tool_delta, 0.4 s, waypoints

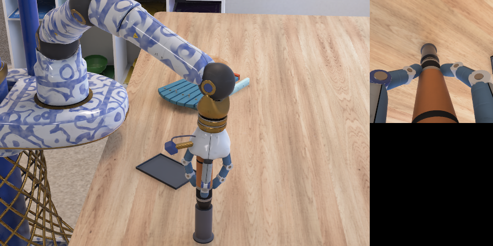R 44 760 1104, -7 100 3, 8 -2 100, 29, tips 0 -24 146, 20 11 146, -18 10 145. Base. Camera 903, 0 48 88, 100 0 0

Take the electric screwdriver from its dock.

R502501466500500500485t500521490i475480482m522487487
